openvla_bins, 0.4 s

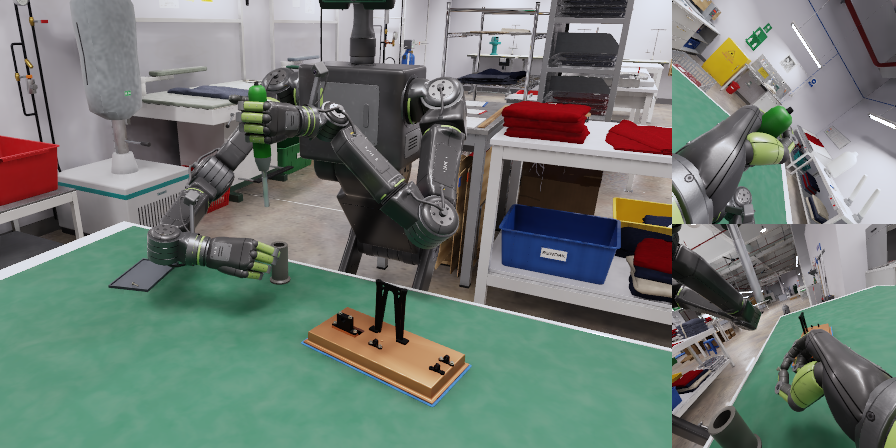R -123 68 1094, 74 23 64, 66 -3 -75, 0, tips 17 38 107, 19 51 107, 7 43 71, -10 41 63, -21 40 57. L -202 -211 979, -100 -5 -5, -4 -24 97, 0, tips 35 -63 103, 20 -36 70, 5 -35 70, -9 -31 65, -21 -30 63. Base. Camera 562, 1 -93 -36

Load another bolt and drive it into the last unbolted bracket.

126 119 124 162 173 117 0 128 128 128 128 128 128 128 128 128 128 128 128 128 128 128 128 128 128 128 128 128 0 128 128 128 128 128 128 128 128 128 128 128 128 128 128 128 128 128 128
